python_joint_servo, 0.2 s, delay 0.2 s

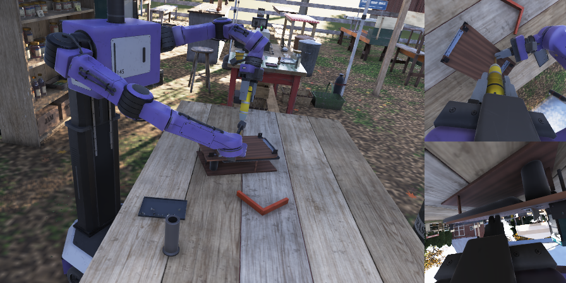R joints 69 -5 81 32 -11 -72 101, 540 149 92, -26 81 -53, -95 -31 0, 2. L joints 113 61 71 104 -44 -86 50, 517 226 289, 10 -30 -95, -26 -93 27, 34. Torso joints 778. Base. Camera 1014 -883 685, -44 78 -45, 84 53 10
right.servo_j([1.208, -0.081, 1.406, 0.563, -0.188, -1.255, 1.766])
right.gripper.move(0.002)
left.servo_j([1.971, 1.070, 1.241, 1.822, -0.773, -1.505, 0.877])
left.gripper.move(0.034)
torso.move(0.778)
base.move(0.000, 0.000, 0.000)

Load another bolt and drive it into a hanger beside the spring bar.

right.servo_j([1.206, -0.084, 1.405, 0.558, -0.189, -1.254, 1.764])
right.gripper.move(0.000)
left.servo_j([1.955, 1.063, 1.231, 1.827, -0.800, -1.471, 0.869])
left.gripper.move(0.000)
